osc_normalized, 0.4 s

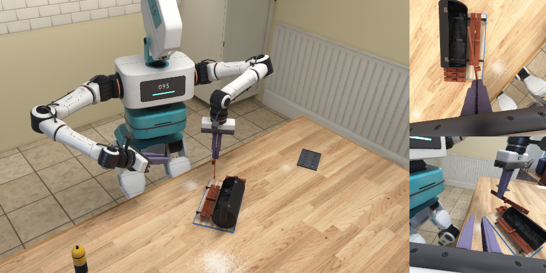R 408 -102 195, -28 85 -44, 95 31 0, 18. L 436 116 175, 0 1 -100, -48 -88 0, 3. Base. Camera 1522 -521 1094, -74 39 -55, 44 90 6

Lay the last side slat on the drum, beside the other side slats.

[0.063, 0.180, -0.085, 0.349, 0.076, -0.267, 0.72, -0.160, -0.379, 0.018, -0.003, -0.005, 0.429, 1.00, 0.000, 0.000, 0.000]
